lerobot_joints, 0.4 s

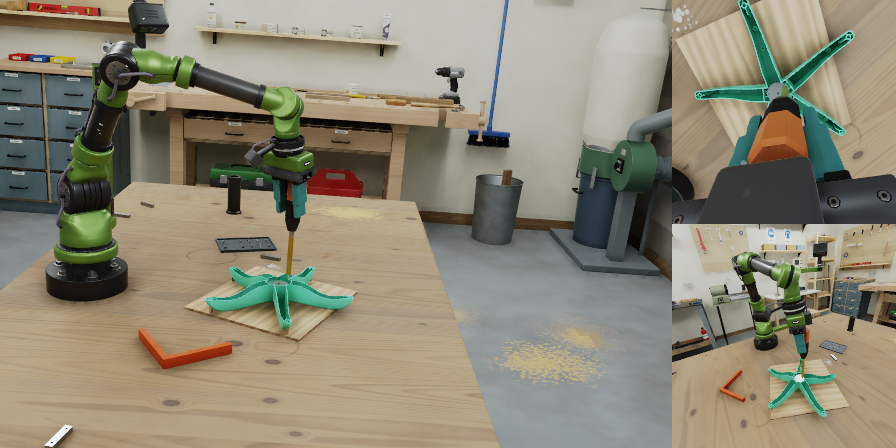R joints 45 24 50 90 -35 82 -74, 439 -31 221, 9 12 -99, 82 -57 0, 36. Camera 527 -1404 626, 1 95 -30, 100 2 7
{"j1.pos": 45.4, "j2.pos": 24.1, "j3.pos": 49.9, "j4.pos": 89.7, "j5.pos": -35.3, "j6.pos": 82.2, "j7.pos": -74.2, "grip.pos": 38}

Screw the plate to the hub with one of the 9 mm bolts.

{"j1.pos": 46.3, "j2.pos": 24.0, "j3.pos": 49.9, "j4.pos": 91.4, "j5.pos": -34.4, "j6.pos": 80.2, "j7.pos": -74.1, "grip.pos": 27}
